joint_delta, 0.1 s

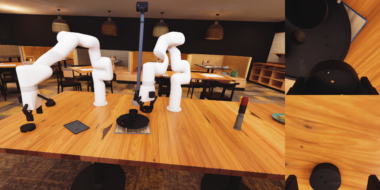R joints 0 21 -25 114 13 47 44, 542 -535 100, 0 1 -100, 97 23 0, 89. L joints 147 18 -112 141 22 47 -121, 375 100 128, 1 0 -100, -64 77 0, 72. Camera 1243 126 488, -95 -6 -30, -8 100 4

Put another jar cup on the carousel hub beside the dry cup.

R455552503465523488445500 L502464542505470464444490
